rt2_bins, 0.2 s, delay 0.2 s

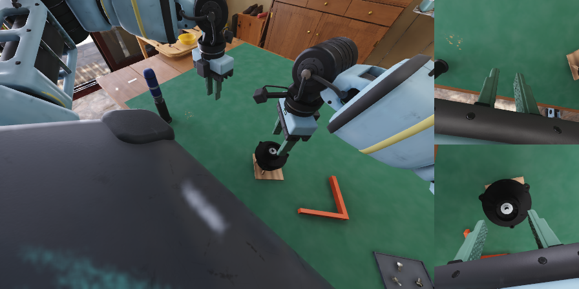R 479 105 157, -1 1 -100, 74 67 0, 62. L 470 353 187, 1 0 -100, 0 -100 0, 24. Head 45 55. Camera 180 51 497, 41 40 -82, 70 -71 0

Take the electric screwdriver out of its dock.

0 128 128 132 128 128 128 112 128 128 131 128 128 128 200 128 128
